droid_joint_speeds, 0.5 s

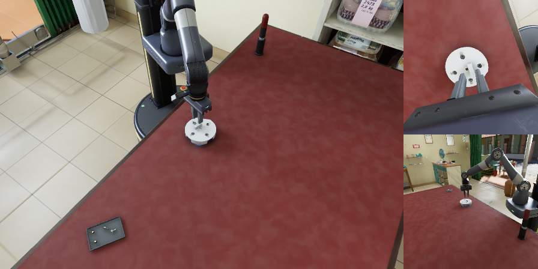R joints 20 48 68 0 64 63, 567 -188 96, 0 0 -100, -99 -12 0, 24. Torso joints 430. Base. Camera 1224 -599 966, -52 34 -78, 55 84 0

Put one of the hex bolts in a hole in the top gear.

[0.00, 0.00, 0.00, 0.00, 0.00, 0.00, 0.78, 0.000, 0.015, -0.034, 0.000]
